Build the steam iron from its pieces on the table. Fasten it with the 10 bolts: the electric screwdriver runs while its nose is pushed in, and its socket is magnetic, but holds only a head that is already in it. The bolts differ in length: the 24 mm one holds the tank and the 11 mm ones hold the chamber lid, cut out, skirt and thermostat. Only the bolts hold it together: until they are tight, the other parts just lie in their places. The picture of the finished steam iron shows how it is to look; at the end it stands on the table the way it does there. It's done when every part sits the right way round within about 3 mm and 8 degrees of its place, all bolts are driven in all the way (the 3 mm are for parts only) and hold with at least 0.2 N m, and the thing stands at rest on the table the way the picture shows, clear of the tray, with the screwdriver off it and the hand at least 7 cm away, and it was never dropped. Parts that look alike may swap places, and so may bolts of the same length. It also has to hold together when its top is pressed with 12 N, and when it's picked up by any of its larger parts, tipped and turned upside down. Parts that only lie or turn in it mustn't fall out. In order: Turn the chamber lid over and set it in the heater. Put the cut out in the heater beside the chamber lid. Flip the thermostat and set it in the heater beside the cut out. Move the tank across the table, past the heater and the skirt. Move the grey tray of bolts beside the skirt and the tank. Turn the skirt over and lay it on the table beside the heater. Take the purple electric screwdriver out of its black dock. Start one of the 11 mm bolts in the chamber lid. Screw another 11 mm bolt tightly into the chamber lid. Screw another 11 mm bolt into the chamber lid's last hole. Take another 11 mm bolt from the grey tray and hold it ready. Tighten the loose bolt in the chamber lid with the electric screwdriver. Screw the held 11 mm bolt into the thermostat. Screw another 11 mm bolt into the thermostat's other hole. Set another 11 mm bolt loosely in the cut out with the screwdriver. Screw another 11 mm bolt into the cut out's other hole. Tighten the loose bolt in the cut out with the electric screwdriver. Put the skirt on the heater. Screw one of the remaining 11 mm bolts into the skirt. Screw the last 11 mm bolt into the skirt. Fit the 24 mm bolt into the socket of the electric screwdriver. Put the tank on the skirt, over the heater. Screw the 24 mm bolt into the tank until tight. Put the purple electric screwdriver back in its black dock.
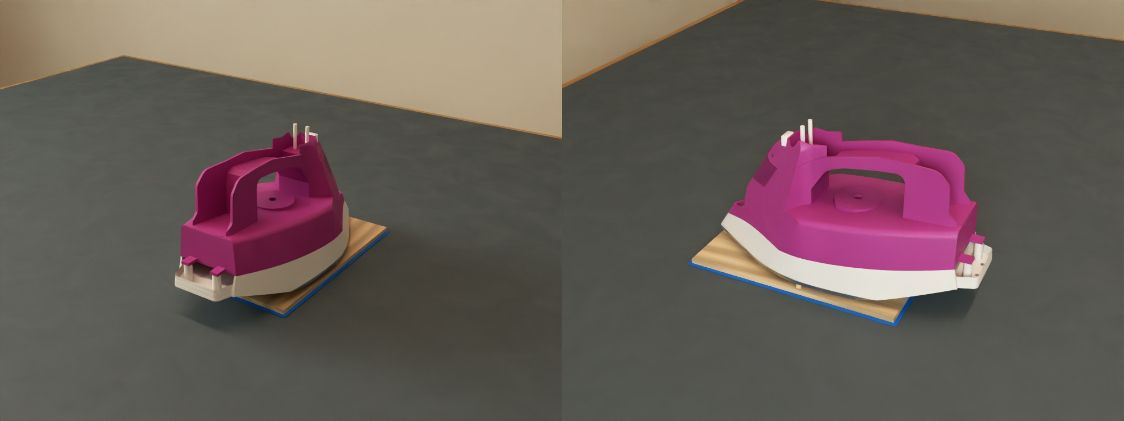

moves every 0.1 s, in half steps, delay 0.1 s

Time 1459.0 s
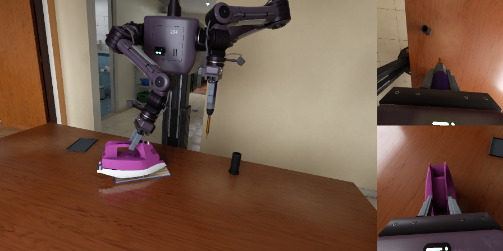C518 R450591444456588482464502593036e428490489 L525539447500600500472500404029e584453488

R504500501503498506500
hold
R503502504
hold
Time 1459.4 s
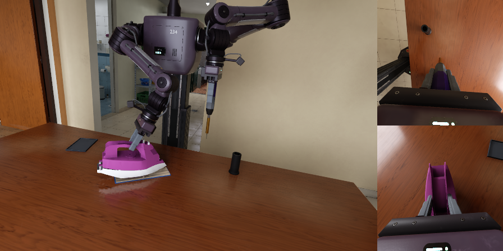C518 R450591444454587483464499593036e431491490 L525539447500600500472500404029e584453487

hold
hold
hold
hold
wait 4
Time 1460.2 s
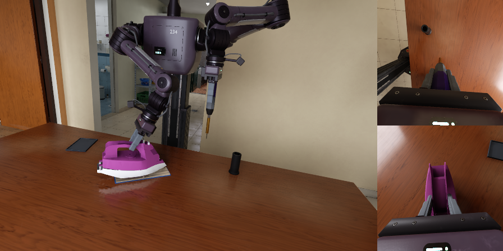C518 R450591444453587483464499593036e431491490 L525539447500600500472500404029e584453488

hold
hold
hold
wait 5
R503502504498500502500
